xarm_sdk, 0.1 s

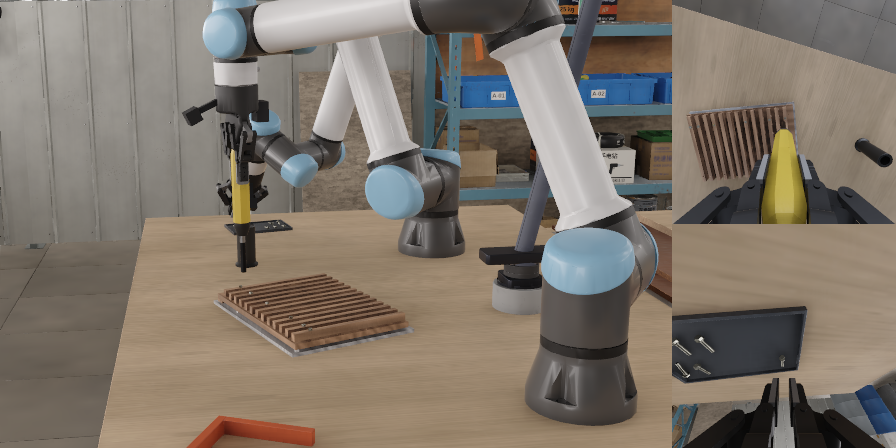R 481 -696 52, 21 -54 -81, 97 20 12, 11. L 498 -90 254, 0 -1 -100, 27 -96 0, 29. Camera 569 1569 539, -14 -96 -23, -99 15 0
right.set_servo_cartesian([481.0, -695.7, 52.3, 171.6, 34.8, 96.8])
right.set_gripper_position(106)
left.set_servo_cartesian([498.3, -90.4, 254.0, 179.7, 0.3, 15.8])
left.set_gripper_position(285)

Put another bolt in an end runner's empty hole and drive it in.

right.set_servo_cartesian([478.9, -688.7, 43.5, 170.1, 38.0, 95.8])
right.set_gripper_position(100)
left.set_servo_cartesian([479.2, -86.6, 258.3, 179.7, 0.3, 3.2])
left.set_gripper_position(193)
